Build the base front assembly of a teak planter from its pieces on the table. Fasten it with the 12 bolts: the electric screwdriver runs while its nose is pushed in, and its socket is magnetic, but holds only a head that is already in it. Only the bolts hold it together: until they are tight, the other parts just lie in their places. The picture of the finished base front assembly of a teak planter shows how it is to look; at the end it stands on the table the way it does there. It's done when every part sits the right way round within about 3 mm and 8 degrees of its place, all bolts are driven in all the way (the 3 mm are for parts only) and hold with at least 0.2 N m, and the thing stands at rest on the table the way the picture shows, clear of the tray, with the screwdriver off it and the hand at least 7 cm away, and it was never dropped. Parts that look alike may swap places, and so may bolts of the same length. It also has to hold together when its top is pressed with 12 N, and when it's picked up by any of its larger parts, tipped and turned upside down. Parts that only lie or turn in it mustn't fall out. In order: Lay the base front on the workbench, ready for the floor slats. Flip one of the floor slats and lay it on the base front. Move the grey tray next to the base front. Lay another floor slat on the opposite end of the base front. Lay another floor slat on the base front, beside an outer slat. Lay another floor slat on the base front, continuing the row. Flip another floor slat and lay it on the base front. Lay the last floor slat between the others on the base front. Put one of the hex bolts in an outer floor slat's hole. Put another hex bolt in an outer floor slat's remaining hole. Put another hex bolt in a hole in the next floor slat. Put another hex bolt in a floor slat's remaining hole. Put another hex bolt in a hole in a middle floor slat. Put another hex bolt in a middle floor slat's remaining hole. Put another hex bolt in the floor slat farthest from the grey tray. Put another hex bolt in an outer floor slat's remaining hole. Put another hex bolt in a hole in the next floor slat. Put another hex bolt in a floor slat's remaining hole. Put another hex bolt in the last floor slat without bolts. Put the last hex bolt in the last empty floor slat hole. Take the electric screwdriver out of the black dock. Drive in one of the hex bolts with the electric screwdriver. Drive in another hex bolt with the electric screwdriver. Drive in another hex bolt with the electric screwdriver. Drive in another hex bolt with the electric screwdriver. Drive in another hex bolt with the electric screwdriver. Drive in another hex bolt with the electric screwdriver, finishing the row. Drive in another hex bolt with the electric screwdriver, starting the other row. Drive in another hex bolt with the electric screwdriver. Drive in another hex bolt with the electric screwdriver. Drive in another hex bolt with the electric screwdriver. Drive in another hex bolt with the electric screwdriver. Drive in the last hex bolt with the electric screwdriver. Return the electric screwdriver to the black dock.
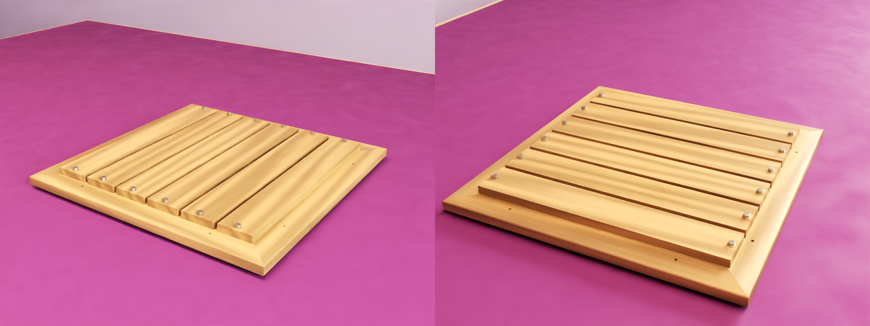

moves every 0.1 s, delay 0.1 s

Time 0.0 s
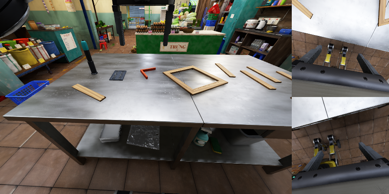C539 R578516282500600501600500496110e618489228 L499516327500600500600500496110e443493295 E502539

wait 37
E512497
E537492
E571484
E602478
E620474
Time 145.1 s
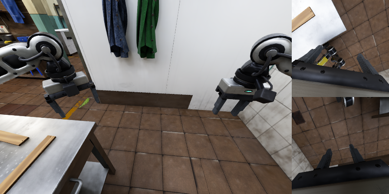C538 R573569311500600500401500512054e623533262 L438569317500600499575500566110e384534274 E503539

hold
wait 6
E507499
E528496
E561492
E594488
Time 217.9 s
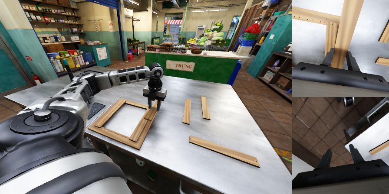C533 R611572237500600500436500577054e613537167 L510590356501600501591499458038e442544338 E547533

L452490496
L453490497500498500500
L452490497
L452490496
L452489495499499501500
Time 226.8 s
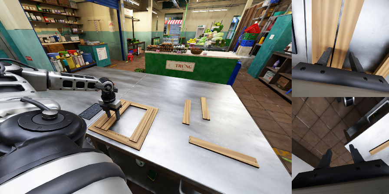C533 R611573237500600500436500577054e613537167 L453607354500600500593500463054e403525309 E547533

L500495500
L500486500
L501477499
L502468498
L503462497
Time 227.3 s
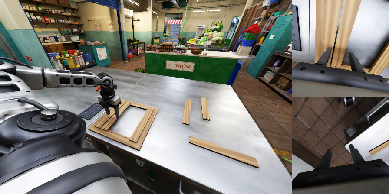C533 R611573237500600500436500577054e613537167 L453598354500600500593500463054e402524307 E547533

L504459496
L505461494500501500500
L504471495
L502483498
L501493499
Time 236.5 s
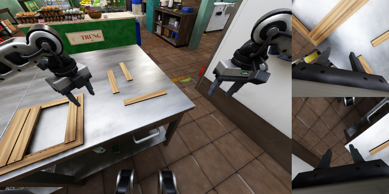C547 R571568314500600500400500509054e622532266 L444575317500600500542500591058e389538279 E501548

L544500522501485500500
L545501522501485500500e536495532
L545502523500485500500
L545500523500486499500e539494527
L544500522501486499500e539489523
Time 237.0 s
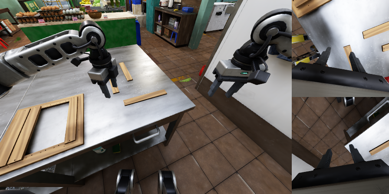C547 R571569314500600500400500509054e622532266 L466576328499600499518501598058e404536294 E501548

L544499522501485500500
L544499523501485500500
L544501523500485499500
L544501523501485499500
L545501523501486500500
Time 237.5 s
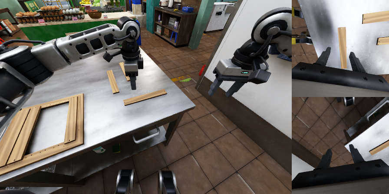C547 R571568314500600500400500509054e622532266 L489576340500600499491501600058e428532305 E501548

L544501522501486500500
L540501520501487500500
L533500517501489499500
L521500511500493499500
L510501506
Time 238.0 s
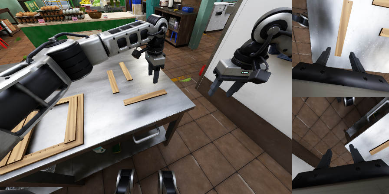C547 R571568314500600500400500509054e622532266 L512576351500600500466500594058e458529306 E501548

L503501503
L501500501501500500500
hold
hold
hold
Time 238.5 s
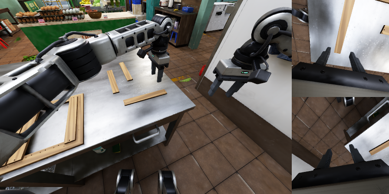C547 R571568314500600500400500509054e622532266 L514576352500600500464500593058e460529306 E501548

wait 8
L500501500
L500504500
L499511500
L497521499
L495530498
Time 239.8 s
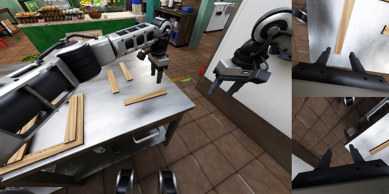C547 R571568314500600500400500509054e622532266 L513581352500600500464500593058e458532306 E501548

L495535498
L495536498
L496533498
L496526498
L498517499
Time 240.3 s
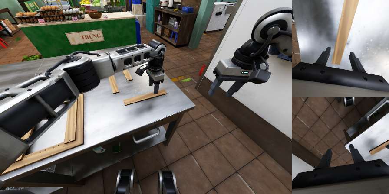C547 R571568314500600500400500509054e622532266 L511597351500600500464500593058e456539305 E501548

L499509500
hold
hold
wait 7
L500501500
L500503499
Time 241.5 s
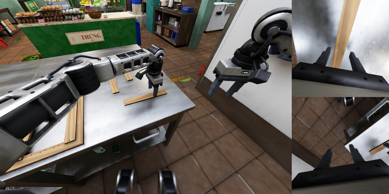C547 R571568314500600500400500509054e622532266 L510601351500600500464500593058e455542305 E501548

L501506499
L501508500
L501509500
L500510499
L500509499
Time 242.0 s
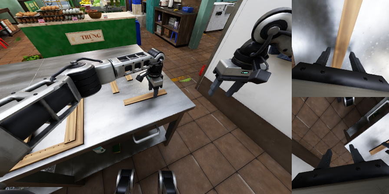C547 R571568314500600500400500509054e622532266 L511605351500600500464500593058e456544305 E501548

L500507500
L500504500
L500502500
hold
L500500500500500500460
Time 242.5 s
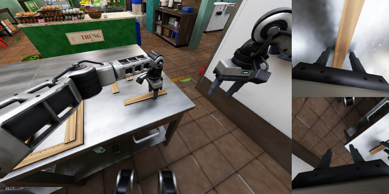C547 R571568314500600500400500509054e622532266 L511607351500600500464500593058e456545304 E501548

L500500500500500500460
L500500500500500500460
L500500500500500500490
L500500500500500500490
L500500500500500500490
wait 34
E513500
E540498
E575495
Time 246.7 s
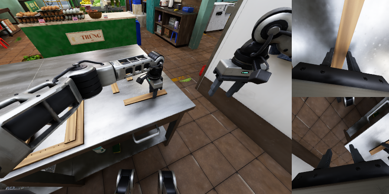C547 R573568312500600500401500511054e623532263 L514607350500600500467500594038e458545306 E503548

E605492
E623491
E624491
E608492
E576494
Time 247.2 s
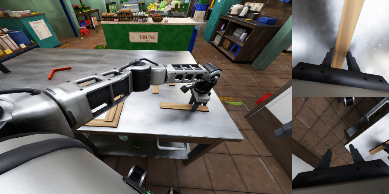C545 R607569261500600500422500563054e622533193 L577608324500600500522500598038e506546316 E535545

hold
hold
hold
hold
hold
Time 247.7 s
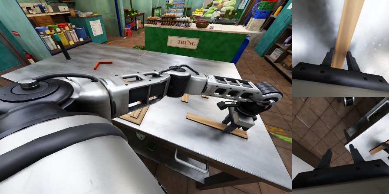C544 R611570239500600500436500577054e613533169 L595608307500600500541500591038e523546313 E547544

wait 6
L500498500
L500496500
L500488500
L500479499500500501500
L498472501500501501500
L494470502500503500500
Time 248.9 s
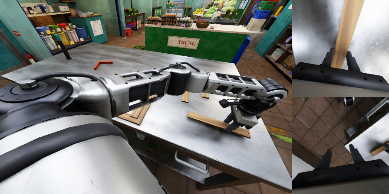C544 R611570239500600500436500577054e613533169 L595603307499600500541500591038e523544314 E547544

L482475507500506500500
L469483510500510500500
L459489514500514501500
L452493516499516501500
L450494517499517501500
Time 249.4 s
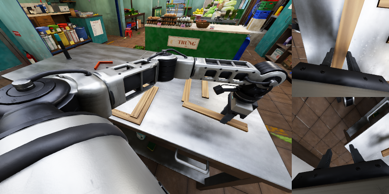C544 R611570239500600500436500577054e613533169 L580591312500600501557499582038e508539330 E547544

L449494517499517501500
L449494517500517501500
L449494517500517501500
L449494517499518501500
L449494517499518501500
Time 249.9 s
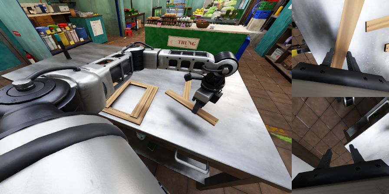C544 R611570239500600500436500577054e613533169 L553588321500600501579500561038e482538342 E547544

L448494516500517500500
L448494516500517500500
L448493517500517501500
L448493517500518501500
L448493517499518501500
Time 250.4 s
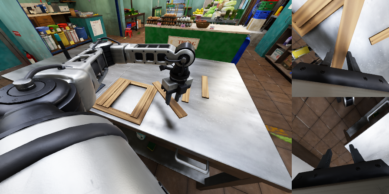C544 R611570239500600500436500577054e613533169 L529585329500600500593500536038e458536344 E547544

L448494517499517501500
L449494517500517501500
L450493517500517500500
L450493517500517500500
L450493517500517500500
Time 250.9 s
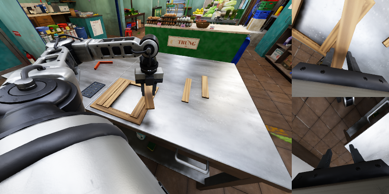C544 R611570239500600500436500577054e613533169 L498581339501600500600499502038e424531332 E547544

L450493516500517501500
L449494516500517501500e464495467
L451494515500517501500
L456494514500515500500
L467494511501511500500
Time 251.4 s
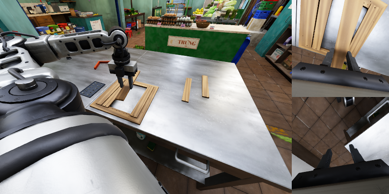C544 R611569239500600500436500577054e613533169 L474577346500600499596500474038e408527318 E547544

L479497507500507501500
L490499503500504501500e496503495
hold
hold
hold
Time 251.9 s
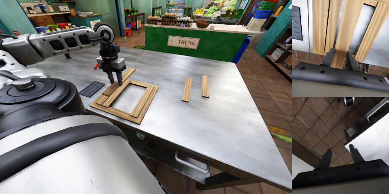C544 R611568239500600500436500577054e613533169 L464575349500600500593500462038e403527311 E547544

hold
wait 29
L500501501
L499505501
L499512502
L499522502
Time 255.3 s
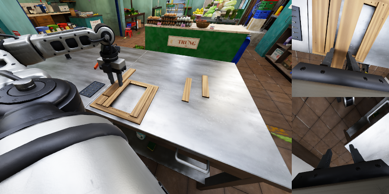C544 R611568239500600500436500577054e613533169 L464578350500600500593500462038e403526312 E547544

L499530503
L499536504
L499536504
L499534504
L499526503501499500500
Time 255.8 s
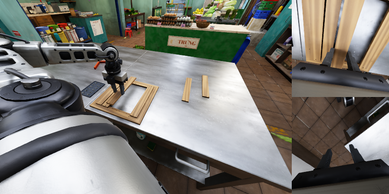C544 R611568239500600500436500577054e613532169 L464594351500600499593500462038e404526313 E547544

L499515501
L500507501
L500502500
hold
hold
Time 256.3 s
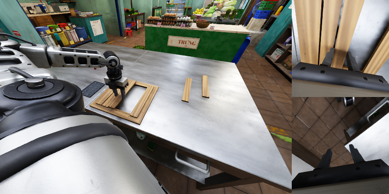C544 R611568239500600500436500577054e613533169 L463600352500600500593500463038e405526314 E547544

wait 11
L500501500
L500503500
L500504500
L500504500
L500503500
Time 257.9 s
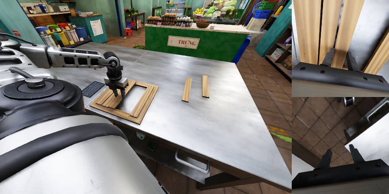C544 R611568239500600500436500577054e613532169 L463601352500600500593500463038e405526314 E547544

hold
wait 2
L500500500
hold
Le502492502
hold
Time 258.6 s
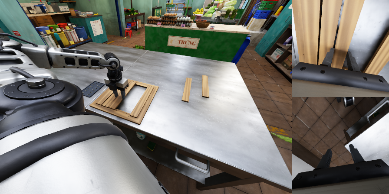C544 R611568239500600500436500577054e613533169 L463602352500600500593500463038e405526315 E547544

L500500500500500500516
hold
hold
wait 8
L500499500
L500497501
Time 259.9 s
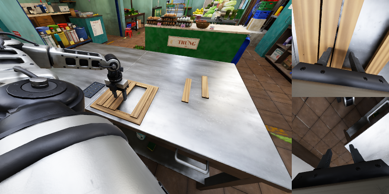C544 R611570239500600500436500577054e613533169 L463603352500600500593500463054e406525315 E547544

L500491501
L500482500
L500473498
L501465497
L501460497
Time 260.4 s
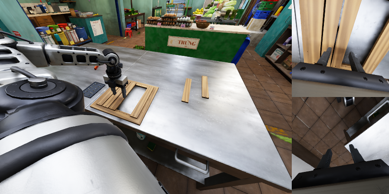C544 R611570239500600500436500577054e613533169 L463594352500600500593500463054e404524313 E547544

L500459497500501500500
L500465497
L500477497
L500489498499500500500
L500496500
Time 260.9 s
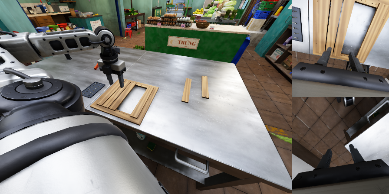C544 R611570239500600500436500577054e613533169 L463577350500600500593500462054e403524311 E547544

hold
hold
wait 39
E492497
E468490
E436479
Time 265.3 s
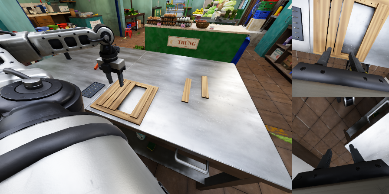C544 R611570240500600500435500576054e614533170 L462577350500600500593500464054e402524309 E546544

E406469
E391463
E394465
E418473
hold
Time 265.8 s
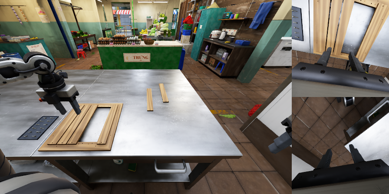C536 R595573284500600500409500541054e627536222 L414580320500600500600500506054e376527258 E521536

hold
hold
hold
hold
hold
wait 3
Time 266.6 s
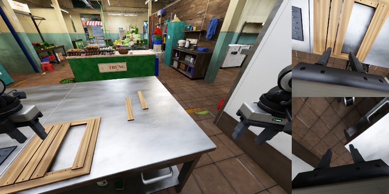C532 R584575299500600500403500525054e626538243 L399581303500600500597500523054e373529236 E511533

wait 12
L501500500500500500506
L504500503501500500500
L508501507502500500500
L518503515504500501500
L528504523506500501500
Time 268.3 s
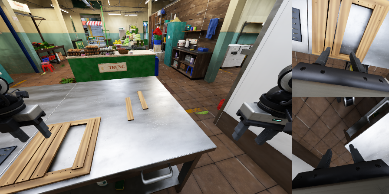C532 R584575299500600500403500525054e626538243 L403582307500600503597500523060e373529240 E511533

L534505529507500502500
L537506531508500502500
L540506532509500502500
L540505533509500502500
L540505533508500502500
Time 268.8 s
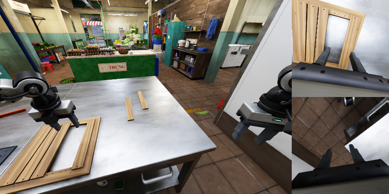C532 R584575299500600500403500525054e626538243 L421584321496599516597500523060e375534256 E511533

L539505533508500501500
L539505533509500501500
L539505533509500502500
L540505533509501502500
L539505533509501502500
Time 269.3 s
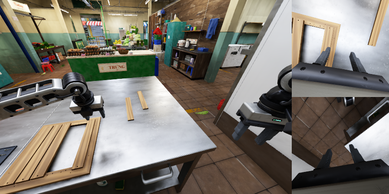C532 R584575299500600500403500525054e626538243 L442587339493595530597500523060e385542280 E511533

L538505532509500502500
L538505532509500502500e533506531
L538504532509500502500
L538504533509500502500
L539504532509500502500
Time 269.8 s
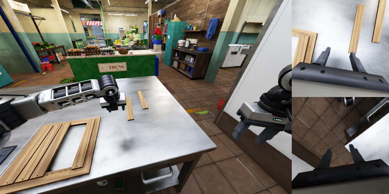C532 R584574299500600500403500525054e626538243 L462589356489589545597500523060e403547297 E511533

L539504533509501502500
L539503533509501502500
L539504533509500502500
L540504532509500501500
L539504532509501501500
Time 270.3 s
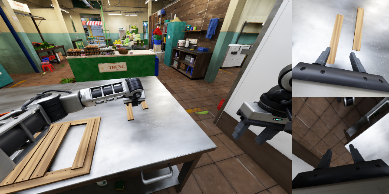C532 R584574299500600500403500525054e626538243 L484592374486580558597500523060e425549308 E511533

L536503531508501502500
L531502527507500502500
L521501519505500501500
L511501511503500500500
L503501505
